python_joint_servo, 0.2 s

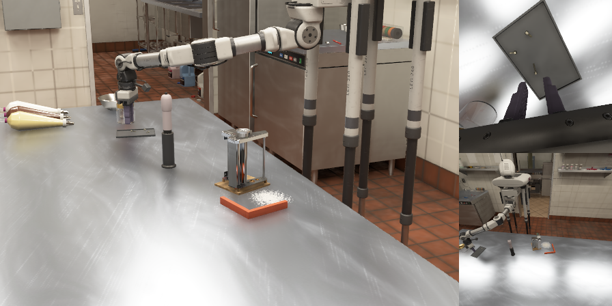R joints 0 82 97 57 93 80 -27, 814 -318 50, 0 0 -100, 51 86 0, 26. Torso joints 667. Base. Camera 1280 1997 648, -34 -89 -30, -93 36 -1
arm.servo_j([0.006, 1.439, 1.689, 0.993, 1.617, 1.402, -0.478])
arm.gripper.move(0.026)
torso.move(0.667)
base.move(0.000, 0.000, 0.000)

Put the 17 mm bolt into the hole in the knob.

arm.servo_j([0.008, 1.432, 1.693, 0.987, 1.620, 1.396, -0.475])
arm.gripper.move(0.021)
